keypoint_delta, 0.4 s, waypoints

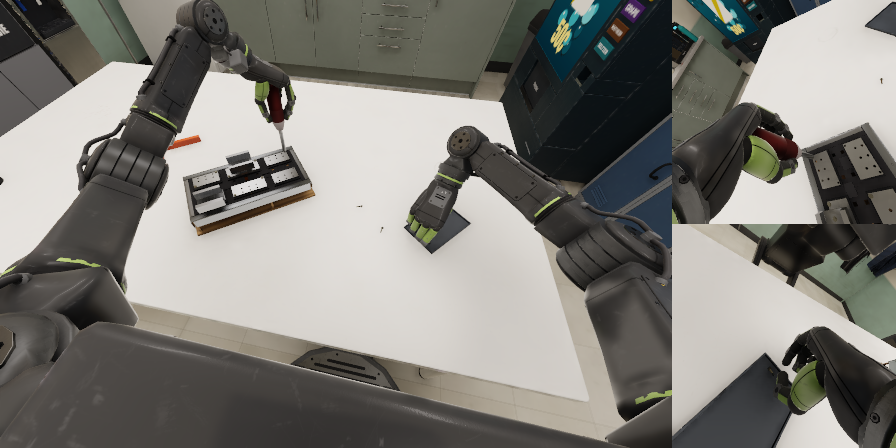R 218 531 324, -3 100 -4, -56 -5 -82, 2, tips 18 34 106, 19 59 108, 6 43 75, -10 40 66, -21 39 60. L -143 371 580, -3 100 -1, -84 -3 -54, 26, tips 14 -23 124, 24 -63 125, 6 -65 125, -10 -43 56, -22 -41 51. Base. Head 12 56. Camera 554, 0 83 56, 100 0 0

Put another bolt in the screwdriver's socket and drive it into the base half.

R500500500498499495503500503t500500500i500500500m500500499r500500500l500500500 L500508499515501509488500492t502472492i498513496m499514495r500500499l501501500 B500500500
